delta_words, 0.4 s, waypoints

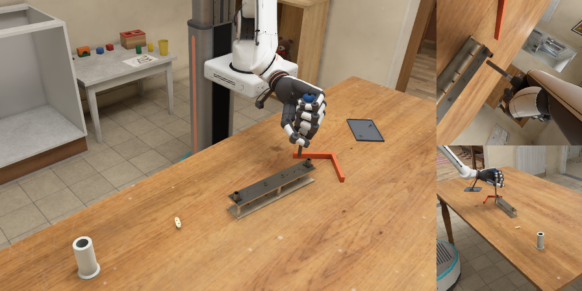R 214 527 842, -24 19 -95, 96 19 -20, 0, tips 49 92 145, 29 58 91, 8 55 93, -14 50 87, -30 47 83. Base. Camera 717, 1 55 84, 100 -1 0

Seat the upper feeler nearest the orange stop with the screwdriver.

R right 2 down 20 near 2 tipaway 0t500501500i500508494m499508491r498508490l499507487 B500500500
